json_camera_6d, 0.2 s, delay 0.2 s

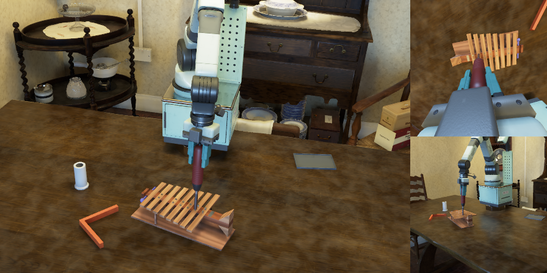R -19 71 1511, -8 91 42, -90 -25 37, 32. Camera 1072, 4 -86 -51
{"arm": {"position": [-0.019, 0.071, 1.511], "rotation": [-0.435, 0.345, -0.832, -0.897, -0.249, 0.366], "gripper": 0.032}}

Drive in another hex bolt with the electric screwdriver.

{"arm": {"position": [-0.021, 0.072, 1.509], "rotation": [-0.437, 0.368, -0.821, -0.896, -0.252, 0.365], "gripper": 0.000}}
